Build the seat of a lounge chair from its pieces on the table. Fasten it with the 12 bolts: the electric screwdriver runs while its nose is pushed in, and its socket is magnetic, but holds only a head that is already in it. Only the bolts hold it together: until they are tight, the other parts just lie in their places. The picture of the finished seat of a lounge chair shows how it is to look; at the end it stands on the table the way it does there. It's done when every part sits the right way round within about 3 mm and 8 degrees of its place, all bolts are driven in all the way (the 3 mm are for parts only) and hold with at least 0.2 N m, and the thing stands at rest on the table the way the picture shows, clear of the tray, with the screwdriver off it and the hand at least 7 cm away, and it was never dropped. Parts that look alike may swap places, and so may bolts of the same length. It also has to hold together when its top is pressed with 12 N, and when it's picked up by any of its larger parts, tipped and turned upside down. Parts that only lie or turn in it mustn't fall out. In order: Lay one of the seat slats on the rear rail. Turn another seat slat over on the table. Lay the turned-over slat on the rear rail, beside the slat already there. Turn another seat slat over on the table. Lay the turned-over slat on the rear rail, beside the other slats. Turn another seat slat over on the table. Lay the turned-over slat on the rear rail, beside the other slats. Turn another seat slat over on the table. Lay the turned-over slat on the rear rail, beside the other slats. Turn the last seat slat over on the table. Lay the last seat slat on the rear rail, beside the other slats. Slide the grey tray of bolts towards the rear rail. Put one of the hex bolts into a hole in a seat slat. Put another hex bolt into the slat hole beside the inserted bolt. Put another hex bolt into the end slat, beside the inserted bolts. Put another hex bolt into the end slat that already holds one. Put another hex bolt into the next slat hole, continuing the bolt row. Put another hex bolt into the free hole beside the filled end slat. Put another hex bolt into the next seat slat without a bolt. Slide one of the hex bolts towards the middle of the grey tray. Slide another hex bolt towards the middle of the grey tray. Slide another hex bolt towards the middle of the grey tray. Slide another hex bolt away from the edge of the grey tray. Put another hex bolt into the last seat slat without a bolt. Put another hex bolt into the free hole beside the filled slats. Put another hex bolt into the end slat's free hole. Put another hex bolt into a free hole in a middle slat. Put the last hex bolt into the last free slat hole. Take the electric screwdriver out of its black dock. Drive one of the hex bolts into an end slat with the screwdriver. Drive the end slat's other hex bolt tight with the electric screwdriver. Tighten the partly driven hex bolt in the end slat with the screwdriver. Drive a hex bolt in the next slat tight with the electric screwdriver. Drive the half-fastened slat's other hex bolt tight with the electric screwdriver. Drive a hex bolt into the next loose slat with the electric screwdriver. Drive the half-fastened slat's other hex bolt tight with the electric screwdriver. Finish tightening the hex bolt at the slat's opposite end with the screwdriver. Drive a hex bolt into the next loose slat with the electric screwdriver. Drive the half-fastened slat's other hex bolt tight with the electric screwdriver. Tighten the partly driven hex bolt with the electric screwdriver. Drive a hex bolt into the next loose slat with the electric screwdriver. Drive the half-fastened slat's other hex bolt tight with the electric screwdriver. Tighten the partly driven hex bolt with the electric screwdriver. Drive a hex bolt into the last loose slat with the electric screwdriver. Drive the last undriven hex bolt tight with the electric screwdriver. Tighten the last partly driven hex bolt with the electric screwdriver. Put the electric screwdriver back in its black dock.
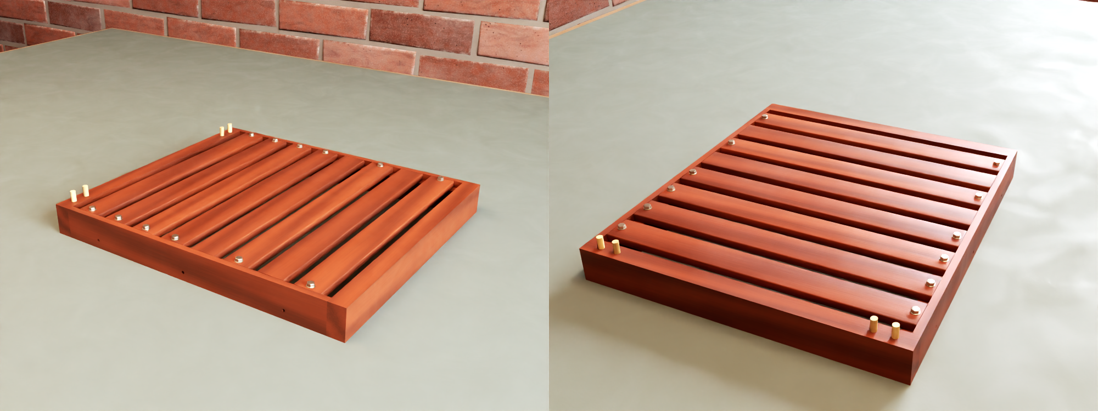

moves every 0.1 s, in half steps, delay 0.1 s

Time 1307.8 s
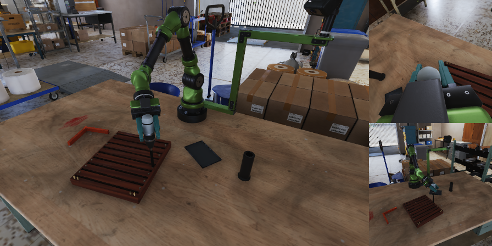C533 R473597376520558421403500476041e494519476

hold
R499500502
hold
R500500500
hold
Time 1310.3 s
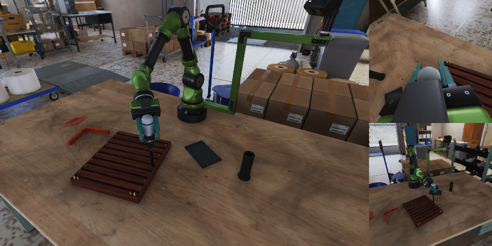C533 R473598376520558421403501476041e494519475

hold
hold
hold
hold
hold
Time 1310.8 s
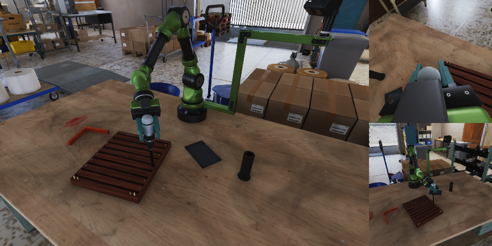C533 R473598376520558421403501476041e494519475

hold
hold
R498500499
hold
R498500499
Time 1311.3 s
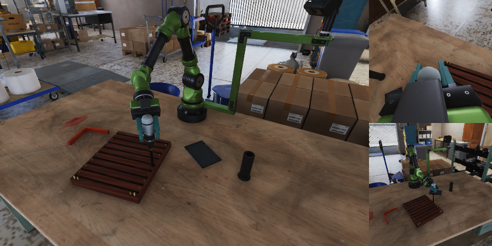C533 R472597376520558421403501476041e494519475

hold
hold
hold
hold
hold
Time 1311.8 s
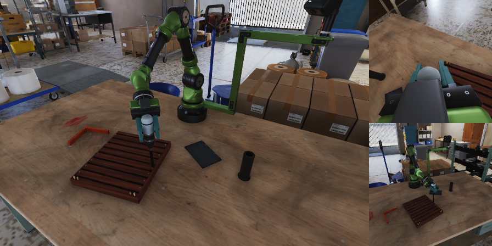C533 R472597376520558421403501476041e494519475

R499500502
hold
R499502502
R500502500
hold
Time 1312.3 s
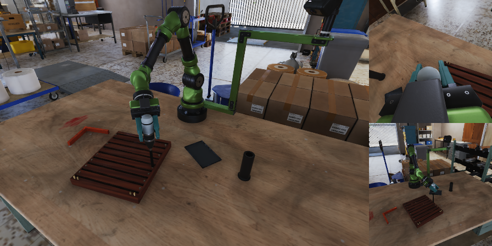C533 R472597376520558421403501476041e494519475

hold
R498502499
R498504499
R501504498
hold
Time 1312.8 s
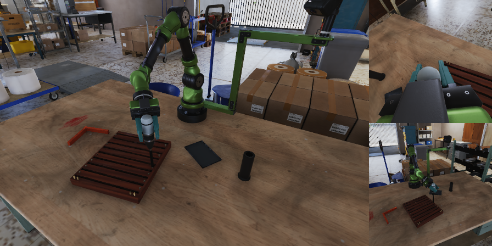C533 R472598376520558421403501476041e494519475

hold
R500504500
hold
hold
hold
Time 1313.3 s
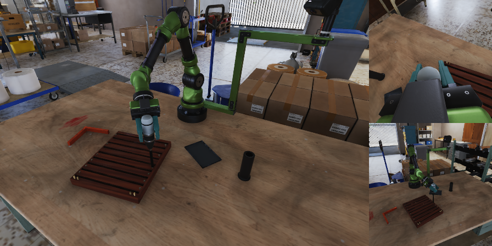C533 R472598376520558421403500476041e494519475

hold
hold
hold
hold
hold
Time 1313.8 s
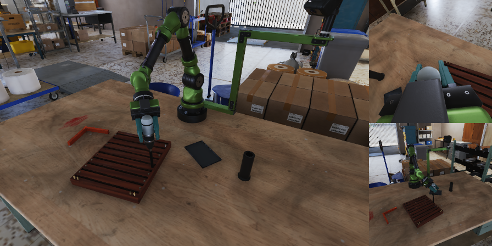C533 R472598376520558421403500476041e494519475

hold
hold
hold
hold
hold
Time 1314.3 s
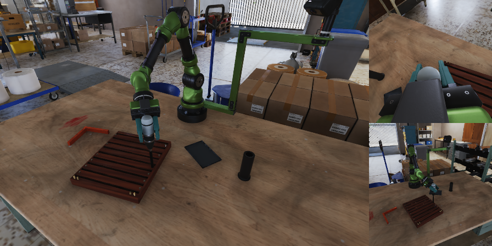C533 R472598376520558421403500476041e494519475

hold
R501504498
R501508498
R501510498
hold
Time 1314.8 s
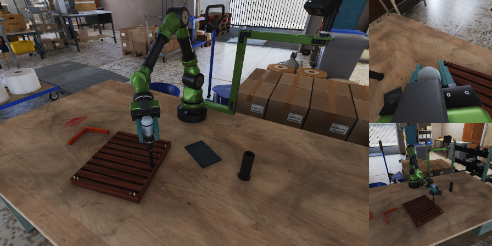C533 R472599376520559421403500476041e494519475

R501508498
hold
R502508501
R502510501
hold
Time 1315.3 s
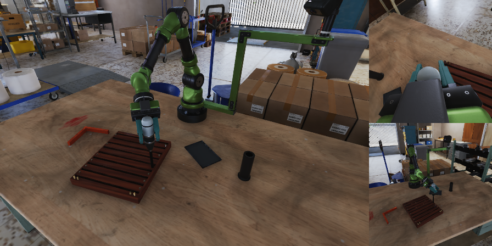C533 R472599376520558421403500476041e493519475

R501510498
hold
hold
hold
R500510500
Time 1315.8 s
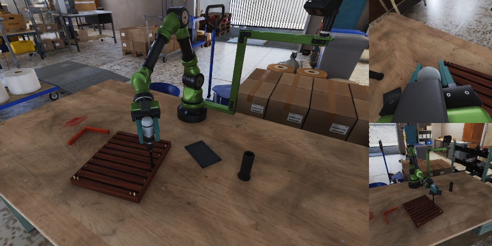C533 R472600376520559422403500476041e493519474

hold
hold
hold
R501510498
hold
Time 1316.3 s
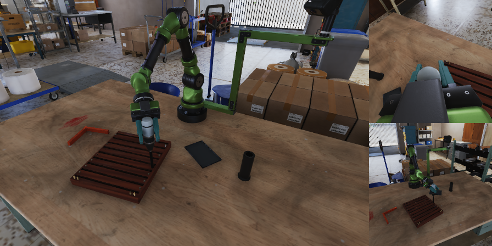C533 R472600376520559421403500476041e493520474

R502512501
hold
R500510500
hold
hold
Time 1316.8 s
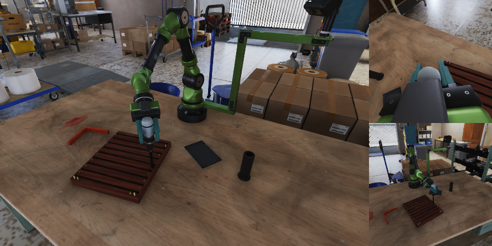C533 R472600376520558421403500476041e493520474

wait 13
R500506500
R502504501
R501498503
R495496504498500495500
R487498507497500489500
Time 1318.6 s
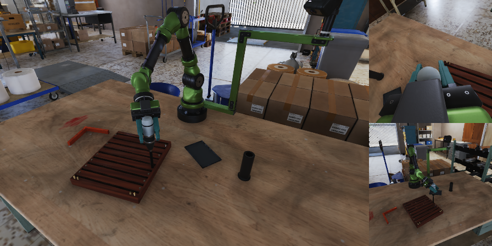C533 R472599376520558421403500475041e493519475

R476500510494500481500
R467500514491500475500
R464502517488500471500
R461502518489500469500
R462502516491500470500
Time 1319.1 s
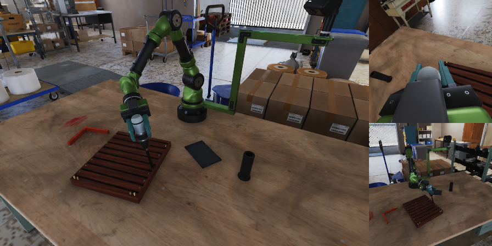C533 R464598380531545416405518474041e486522474

R469502515491500475500
R478498511495500484500
R488490505500500491500
R502484505504500502500
R518484509505500512500
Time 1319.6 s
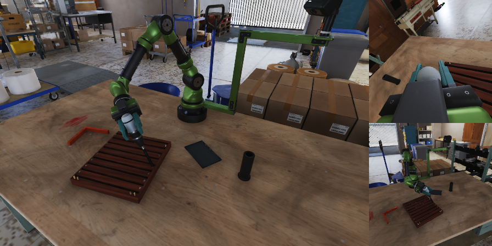C533 R458598383537535414409531473041e477526473

R538486518508500520500
R553488524511500526500
R558490527514500530500
R557494528514500533500
R549494524511500526500
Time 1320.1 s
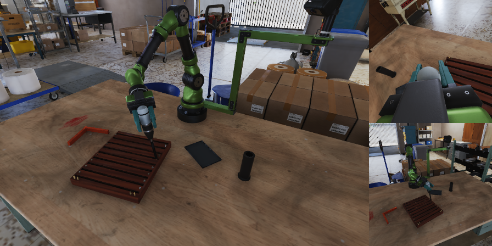C533 R470595389527551418404511475041e493518480

R536494517508498518500
R519496510506498510500
R507498504
hold
hold
hold
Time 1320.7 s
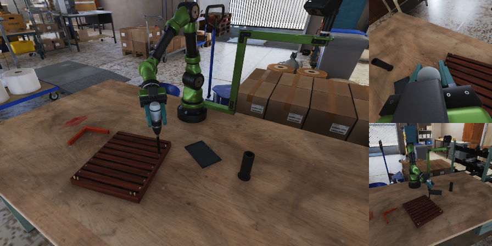C533 R477594392521558421403501475041e504515487

R499498502499500502500
hold
hold
R500500500
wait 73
R501504503
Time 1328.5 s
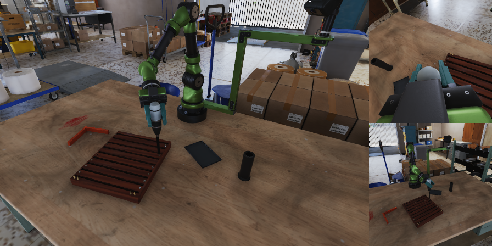C533 R477594392520558421403500475041e504515487

R501508503
R499508502
R500506500
hold
hold
